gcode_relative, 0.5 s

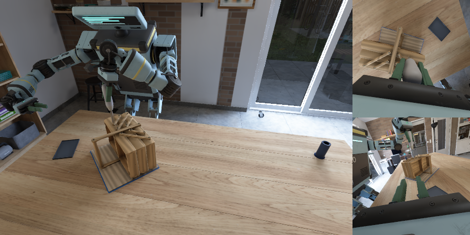R 498 -327 959, 1 100 -3, 100 -1 0, 26. L 531 98 1083, 18 -16 -97, -65 -76 1, 33. Base. Camera 1211 565 1468, -82 -18 -54, -21 98 0

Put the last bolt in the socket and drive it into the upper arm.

T2 G91 G1 X-2.5 Y-1.6 Z-0.9 A0.0 B0.0 C0.0 S0.2
